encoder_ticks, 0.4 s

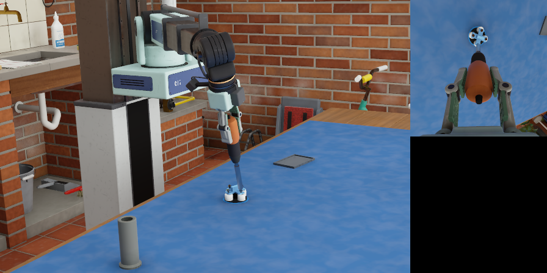R joints 44 91 164 162 12 -107 -42, 602 -467 966, -7 34 -94, 1 94 34, 37. Torso joints 677. Base. Camera 1467 -1854 1379, -55 80 -25, 83 55 -4
2547,3082,164,162,2186,825,1571,37,677,0,0,2048

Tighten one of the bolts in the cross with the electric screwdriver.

2547,3081,164,162,2186,825,1571,20,677,0,0,2048
